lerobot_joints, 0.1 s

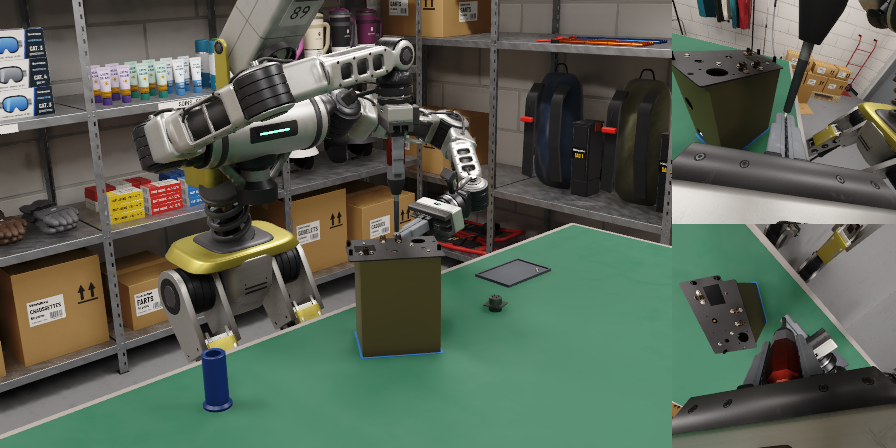R joints 113 -7 -84 82 -68 96 -145, 334 119 1066, 1 0 -100, -83 56 -1, 33. L joints 45 72 -69 113 -27 52 -98, 336 129 919, -8 -97 -24, -100 8 0, 2. Torso joints 371. Base. Camera 1397 -947 1420, -73 62 -30, 66 75 -4
{"right_j1.pos": 112.7, "right_j2.pos": -6.7, "right_j3.pos": -84.2, "right_j4.pos": 82.1, "right_j5.pos": -68.2, "right_j6.pos": 95.6, "right_j7.pos": -145.1, "right_grip.pos": 30, "left_j1.pos": 45.0, "left_j2.pos": 71.9, "left_j3.pos": -69.1, "left_j4.pos": 112.9, "left_j5.pos": -26.9, "left_j6.pos": 51.7, "left_j7.pos": -98.4, "left_grip.pos": 2, "t1.pos": 370.5, "forward.pos": 0.0, "left.pos": 0.0, "turn_left.pos": 0.0}

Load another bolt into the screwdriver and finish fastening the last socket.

{"right_j1.pos": 112.2, "right_j2.pos": -7.1, "right_j3.pos": -83.9, "right_j4.pos": 81.7, "right_j5.pos": -68.5, "right_j6.pos": 96.3, "right_j7.pos": -149.6, "right_grip.pos": 21, "left_j1.pos": 44.9, "left_j2.pos": 72.0, "left_j3.pos": -69.0, "left_j4.pos": 112.9, "left_j5.pos": -26.4, "left_j6.pos": 51.8, "left_j7.pos": -98.7, "left_grip.pos": 0, "t1.pos": 370.7, "forward.pos": -0.1, "left.pos": 0.0, "turn_left.pos": 0.0}
